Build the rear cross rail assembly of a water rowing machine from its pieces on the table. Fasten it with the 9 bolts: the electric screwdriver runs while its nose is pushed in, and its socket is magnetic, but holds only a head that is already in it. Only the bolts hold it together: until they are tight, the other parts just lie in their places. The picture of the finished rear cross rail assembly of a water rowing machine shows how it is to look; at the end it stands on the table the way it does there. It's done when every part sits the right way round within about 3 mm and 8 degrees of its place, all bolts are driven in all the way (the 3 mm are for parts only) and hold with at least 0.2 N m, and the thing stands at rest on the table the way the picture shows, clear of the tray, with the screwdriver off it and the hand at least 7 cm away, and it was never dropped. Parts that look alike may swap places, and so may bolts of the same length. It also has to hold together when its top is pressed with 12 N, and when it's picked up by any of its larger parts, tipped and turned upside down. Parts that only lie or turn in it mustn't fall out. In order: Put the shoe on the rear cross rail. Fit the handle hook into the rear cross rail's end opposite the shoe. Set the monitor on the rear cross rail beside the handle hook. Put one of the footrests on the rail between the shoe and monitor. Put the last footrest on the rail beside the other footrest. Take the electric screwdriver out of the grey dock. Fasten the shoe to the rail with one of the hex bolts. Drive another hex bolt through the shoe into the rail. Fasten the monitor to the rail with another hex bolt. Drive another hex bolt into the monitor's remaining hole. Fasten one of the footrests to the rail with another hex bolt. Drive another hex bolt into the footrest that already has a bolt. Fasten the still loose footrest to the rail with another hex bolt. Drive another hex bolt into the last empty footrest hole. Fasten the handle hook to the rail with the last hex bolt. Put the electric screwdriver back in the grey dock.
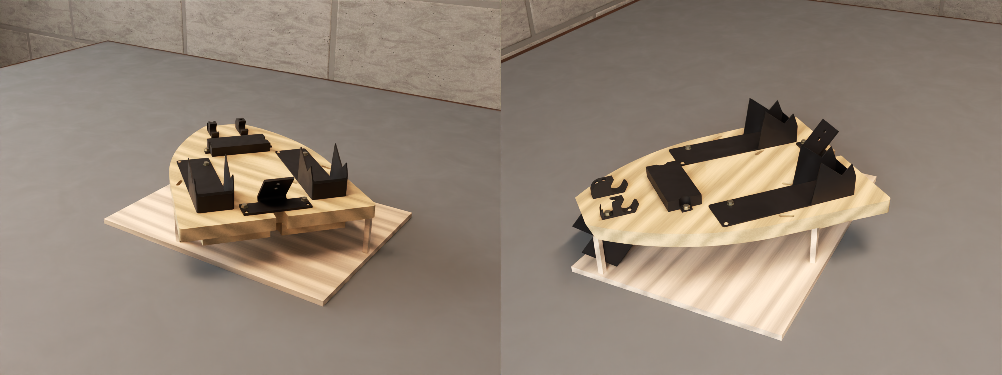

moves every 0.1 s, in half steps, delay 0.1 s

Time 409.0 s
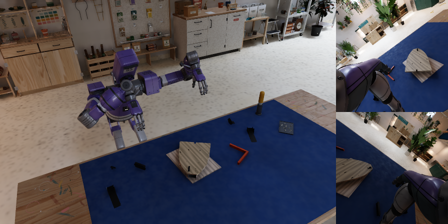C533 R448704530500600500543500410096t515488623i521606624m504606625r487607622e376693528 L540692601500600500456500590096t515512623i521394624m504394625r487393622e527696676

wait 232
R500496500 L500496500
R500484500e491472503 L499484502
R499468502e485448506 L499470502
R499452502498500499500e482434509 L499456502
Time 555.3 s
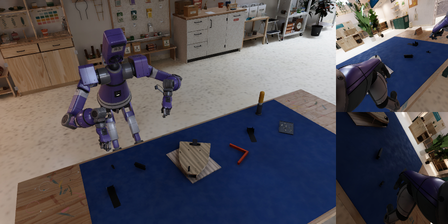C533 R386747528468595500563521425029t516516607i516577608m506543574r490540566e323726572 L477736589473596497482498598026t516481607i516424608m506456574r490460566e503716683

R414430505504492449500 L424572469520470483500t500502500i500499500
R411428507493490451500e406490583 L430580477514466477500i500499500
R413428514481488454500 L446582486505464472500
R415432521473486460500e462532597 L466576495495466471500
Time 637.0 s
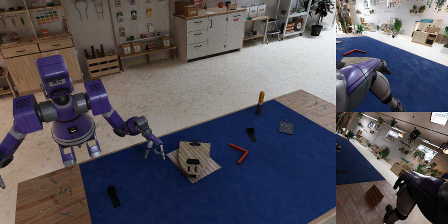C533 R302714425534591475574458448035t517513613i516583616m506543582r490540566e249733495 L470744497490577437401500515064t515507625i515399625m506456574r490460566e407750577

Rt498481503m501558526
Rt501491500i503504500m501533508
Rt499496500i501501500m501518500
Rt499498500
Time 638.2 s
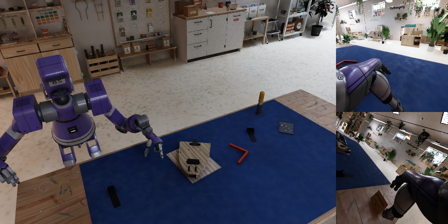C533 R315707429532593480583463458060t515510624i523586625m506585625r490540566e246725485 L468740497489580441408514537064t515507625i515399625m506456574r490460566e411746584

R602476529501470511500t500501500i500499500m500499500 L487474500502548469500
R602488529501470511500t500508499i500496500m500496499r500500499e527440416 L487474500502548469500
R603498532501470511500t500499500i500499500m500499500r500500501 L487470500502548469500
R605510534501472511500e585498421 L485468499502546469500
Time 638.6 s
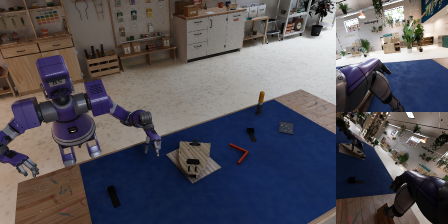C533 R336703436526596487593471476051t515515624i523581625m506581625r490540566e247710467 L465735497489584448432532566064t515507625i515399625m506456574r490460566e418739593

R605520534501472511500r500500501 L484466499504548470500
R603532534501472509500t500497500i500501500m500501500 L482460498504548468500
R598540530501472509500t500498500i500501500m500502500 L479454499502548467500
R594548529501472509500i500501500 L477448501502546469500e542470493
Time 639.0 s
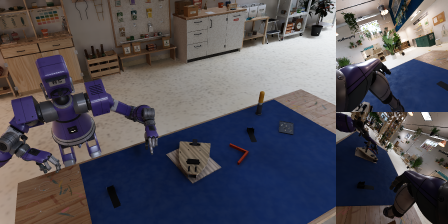C533 R357707443520598492598480494053t515513624i523581625m506581625r490540567e266711453 L462728497492588454466541585064t515507625i515399625m506456574r490460566e427730597

R587554529501474511500 L475446500502542473500
R589562531501476511500 L477448501502532480500
R586566532501478509500 L481458500502522486500
R580570531500478506500 L487474500500512494500
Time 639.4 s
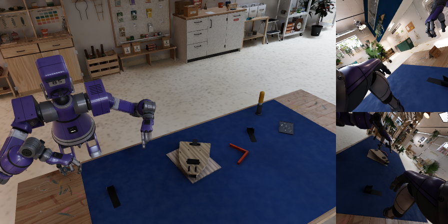C533 R377720450512599497598489515055t515512624i523582625m506582625r490540567e290717448 L457716498497590457503543590064t515507625i515399625m506456574r490460566e437723595

R577576527499478508500
R573578522499480508500
R571580521502482507500
R567582520502482507500
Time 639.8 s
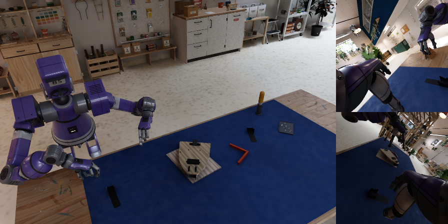C533 R393736456506600499595495530055t515512624i523582625m506582625r490540567e304722450 L456714498497590458507543590064t515507625i515399625m506456574r490460566e438722595

R565580519500482506500
R554566516499486504500
R542554512499488504500
R527536507
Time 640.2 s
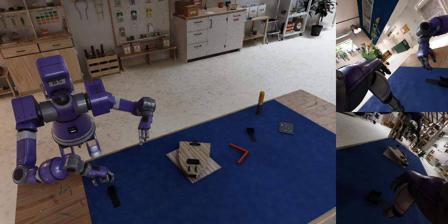C533 R404749459502600500592499540055t515512624i523582625m506582625r490540567e313725453 L456714497497590458507543590064t515507625i515399625m506456574r490460566e438722595

R517522506500496500500
R508512502500498500500
hold
hold
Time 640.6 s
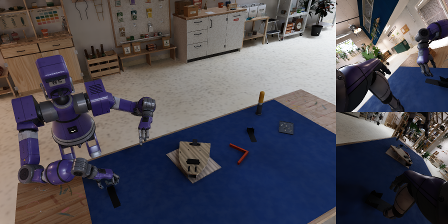C533 R408755460500600500590500543055t515512624i523582625m506582625r490540567e317725455 L456714497497590457507543590064t515507625i515399625m506456574r490460566e438722595

R500498500
hold
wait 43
R499506504
R494518517502496501500
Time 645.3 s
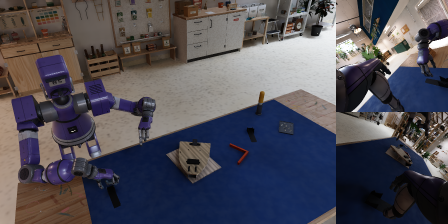C533 R408755460500600500590500543055t515512624i523582625m506582625r490540567e317725455 L456714497497590457507543590064t515507625i515399625m506456574r490460566e438722595

R493534529502494501500
R493544534500492500500
R494548530500494500500
R498546518
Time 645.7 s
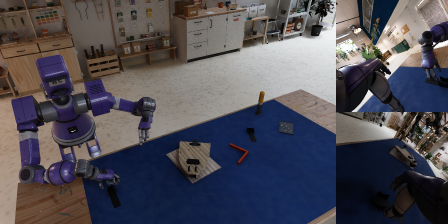C533 R407762466500600500588500547055t515512624i523582625m506582625r490540567e316729457 L456714497497590457507543590064t515507625i515399625m506456574r490460566e438722595

R499544508500498500500
R501540503
R500534500
R500526500
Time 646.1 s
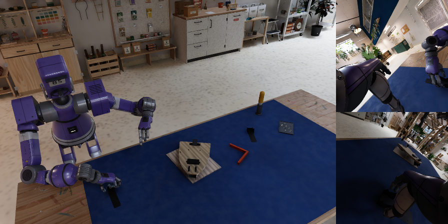C533 R407771468500600500588500548055t515512624i523582625m506582625r490540567e315732460 L456714497497590457507543590064t515507625i515399625m506456574r490460566e438722595

R500516500
hold
R500502500
hold
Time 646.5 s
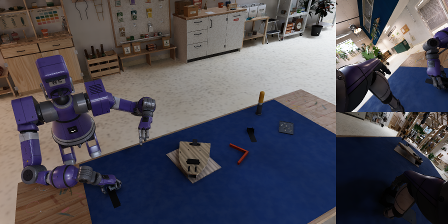C533 R407774468500600500588500548055t515512624i523582625m506582625r490540567e315733462 L456714497497590457507543590064t515507625i515399625m506456574r490460566e438722595

hold
Rt500503500i500498500m500498500
Rt500508500i500492500m500492500
Rt500512500i500488500m500488500
Rt500503500i500499500m500499500r500500499
Rt500507499i500497499m500497499r500500498
Rt501512498i500495499m500495499r500500497
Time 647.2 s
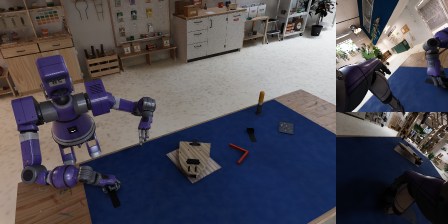C533 R407774468500600500588500548038t515520625i524573625m506574625r490540566e315733462 L456714497497590457507543590064t515507625i515399625m506456574r490460566e438722595

Rt501515497i499492499m500492498r500500497
Ri499493499r500500497
Rt501513497i499492499m500493498r500500497
Rr500500497
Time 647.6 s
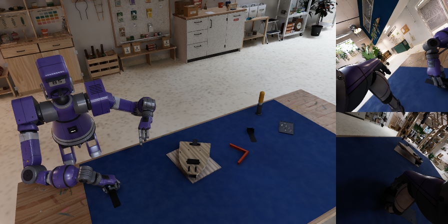C533 R407774468500600500588500548035t515523624i523573625m506573625r490540563e315733462 L456714497497590457507543590064t515507625i515399625m506456574r490460566e438722595

Rr500500497
Rr500501497
Rr500501497
hold
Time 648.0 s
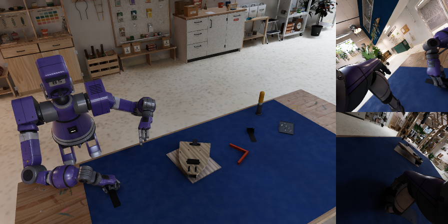C533 R407774468500600500588500548035t515523624i523573625m506573625r490541559e314733462 L456714497497590457507543590064t515507625i515399625m506456574r490460566e438722595

Rr500501498
hold
R500492500r500501499
R503484499r500501499
R503472499
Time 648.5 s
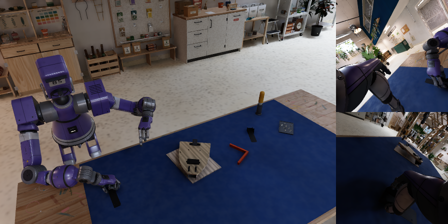C533 R407774468500600500588500548035t515523624i523573625m506573625r490542556e315733461 L456714497497590457507543590064t515507625i515399625m506456574r490460566e438722595

R502462501
R508448502499506502500
R519438506501516504500
R539436515499530508500
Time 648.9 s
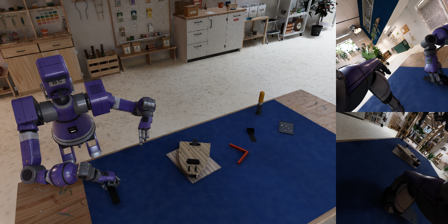C533 R408766468500600500588500547035t515523624i523572625m506573625r490543555e316731460 L456714497497590457507543590064t515507625i515399625m506456574r490460566e438722595

R557446525499544510500
R566452530498550506500
R565452532497552501500
R560456530497550497500e555478512
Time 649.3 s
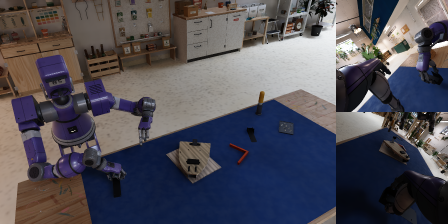C533 R418754472494600501598506520035t515523624i523572625m506573625r490543555e327727461 L456714497497590457507543590064t515507625i515399625m506456574r490460566e438722595

R556462529498544493500e544466500
R544470521499534491500e532464492
R531478514499524491500e522470490
R515490505m499494499
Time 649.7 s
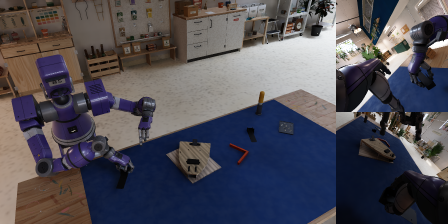C533 R430745478498600500599502487035t515523624i523572625m507573625r490543555e338720461 L456714497497590457507543590064t515507625i515399625m506456574r490460566e438722595

hold
R500500500501500498500
Rm500494498
hold
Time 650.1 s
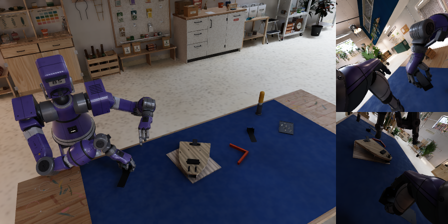C533 R431744479500600500599500484035t515523624i523573625m506573625r490543555e339719461 L456714497497590457507543590064t515507625i515399625m506456574r490460566e438722595

hold
B500502500
B500505500
B500508500
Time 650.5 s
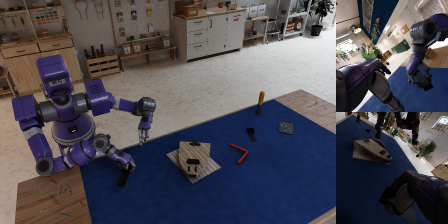C533 R432744479501600500599499484035t515523624i523572625m506572625r490543555e339719461 L456714497497590457507543590064t515507625i515399625m506456574r490460566e438722595

B500511500
B500514500
B500517500
B499519500
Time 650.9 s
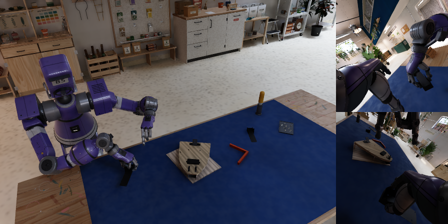C533 R435744480501600500599499484035t515523624i523572625m506572625r490543555e343719463 L460714499497590457507543590064t515507625i515399625m506456574r490460566e442722597

B499522500
B500524499
B500526499
B500528500
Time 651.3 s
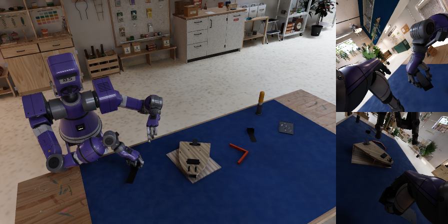C533 R443744485501600500599499484035t515523624i523572625m506572625r490543555e350719467 L468714503497590457507543590064t515507625i515399625m506456574r490460566e450722601

B499531500
Rt500513497 B499533500
B499534500
B500536500
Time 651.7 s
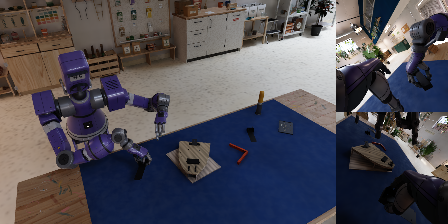C533 R454744490501600500599499484035t515523624i523572625m506572625r490543555e362719473 L479714509497590457507543590064t515507625i515399625m506456574r490460566e461722606

B500538499
B500539499
Rt501513497 B499539500
B499540500
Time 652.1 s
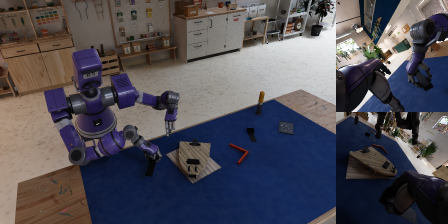C533 R468744496501600500599499484035t514523624i523572625m506573625r490543555e375719479 L493714515497590457507543590064t515507625i515399625m506456574r490460566e475722613

B499541499
B500542499
B500541500
R500500500 B499542500
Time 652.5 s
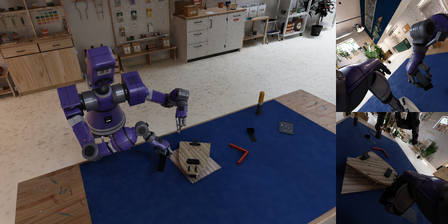C533 R484744504501600500599499483035t514523624i523572625m506573625r490543555e390719487 L508714523497590457507543590064t515507625i515399625m506456574r490460566e490722620

Rt502513497 B499541500
B499541499
B500541499
B500539500
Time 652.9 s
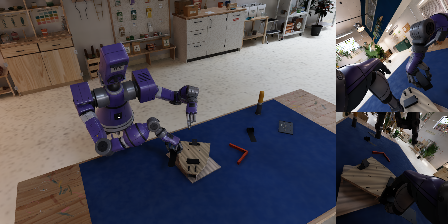C533 R499744512501600500599499483035t515523624i523572625m506572625r490543555e406719495 L524714530497590457507543590064t515507625i515399625m506456574r490460566e506722628

B500539500
B499537500
B499537499
B499535500
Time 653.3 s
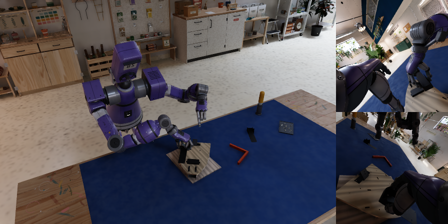C533 R514744518501600500599499483035t515523624i523572625m506572625r490543555e421719501 L538714537497590457507543590064t515507625i515399625m506456574r490460566e521722635

B500533500
B500531500
B500529499
B499527499
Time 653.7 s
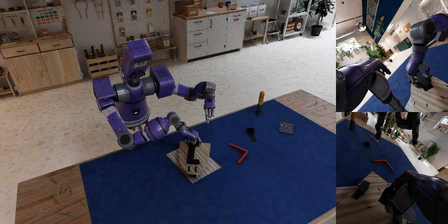C533 R526744525501600500599499483035t515523624i523572625m506572625r490543555e433719508 L551714543497590457508543590064t515507625i515399625m506456574r490460566e533722641

B499525500
B499523500
B500520500
B500517500
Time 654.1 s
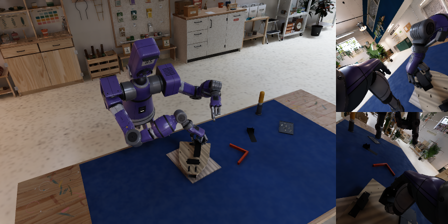C533 R536744529501600500599500483035t515523624i523572625m506572625r490543555e443719512 L560714548496590457508543590064t515507625i515399625m506456574r490460566e543722646

B500514500
B500512500
B500509500
B500506500
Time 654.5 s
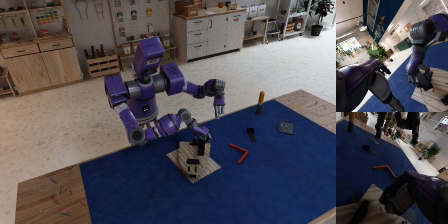C533 R541744532501600500599499483035t515523624i523572625m506572625r490543555e448719515 L566714550497590457508543590064t515507625i515399625m506456574r490460566e548722648

hold
hold
hold
hold
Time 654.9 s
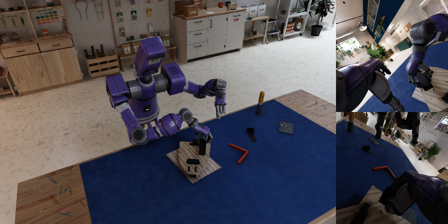C533 R543744532501600500599499483035t515523624i523572625m506572625r490543555e450719516 L567714551497590457508543590064t515507625i515399625m506456574r490460566e550722649

hold
Rt500513497
hold
hold
Rt501513498
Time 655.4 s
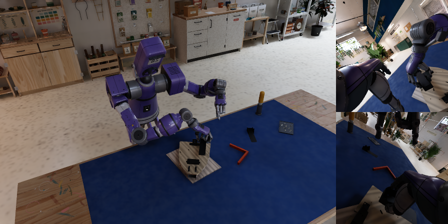C533 R543744532501600500599499483035t515523624i523572625m506572625r490543555e450719516 L567714551497590457508543590064t515507625i515399625m506456574r490460566e550722649

hold
hold
hold
hold
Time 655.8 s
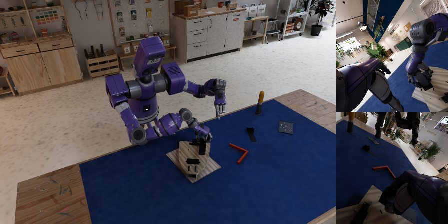C533 R543744532501600500599499483035t514523624i523572625m506572625r490543555e450719516 L567714551497590457508543590064t515507625i515399625m506456574r490460566e550722649

Rt502513497
hold
hold
hold
hold
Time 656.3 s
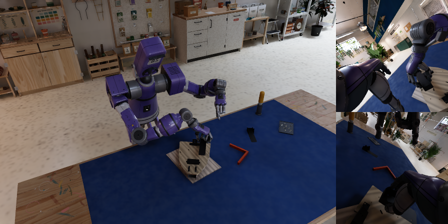C533 R543744532501600500599499483035t515523624i523572625m506572625r490543555e450719516 L567714551497590457508543590064t515507625i515399625m506456574r490460566e550722649

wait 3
R501502503
R506510508e501494496
R510522516500498500500t501513497e502488492
R508530513e501484490
R506534508501498498500e497486489
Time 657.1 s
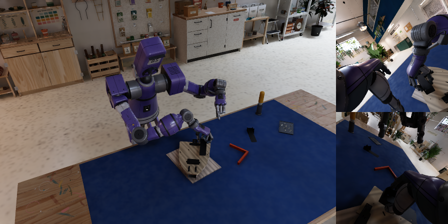C533 R544748535500600500599500484035t515523624i523572625m506572625r490543555e450718515 L567714551497590457508543590064t515507625i515399625m506456574r490460566e550722649

R503534503e496488488
R499534502e496488488
R500528500e497488491
R500520500
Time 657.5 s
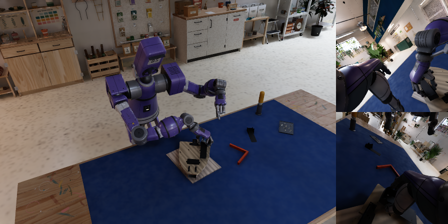C533 R544755535501600500599499485035t515523624i523572625m506572625r490543555e450715513 L567714551497590457508543590064t515507625i515399625m506456574r490460566e550722649

R500510500
Re501496496
R500500500
hold
